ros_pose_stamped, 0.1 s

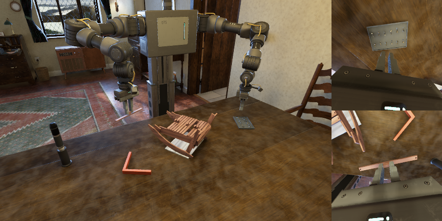R 463 -403 227, 0 0 -100, 43 -90 0, 17. L 504 305 107, 0 0 -100, 68 -73 0, 10. Base. Camera 1287 -552 657, -81 34 -47, 40 92 -2
right_pose: {position: {x: 0.4628, y: -0.4026, z: 0.2272}, orientation: {x: 0.976, y: 0.219, z: 0.000, w: 0.000}}
right_gripper: {position: 0.0167}
left_pose: {position: {x: 0.5045, y: 0.3049, z: 0.1073}, orientation: {x: -0.931, y: -0.366, z: -0.001, w: 0.000}}
left_gripper: {position: 0.0097}
base: {forward: 0.0000, left: 0.0000, turn_left: 0.000}

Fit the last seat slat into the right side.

right_pose: {position: {x: 0.4842, y: -0.3510, z: 0.2281}, orientation: {x: 0.974, y: 0.228, z: -0.001, w: 0.000}}
right_gripper: {position: 0.0000}
left_pose: {position: {x: 0.5046, y: 0.3052, z: 0.1074}, orientation: {x: -0.931, y: -0.366, z: -0.001, w: 0.000}}
left_gripper: {position: 0.0099}
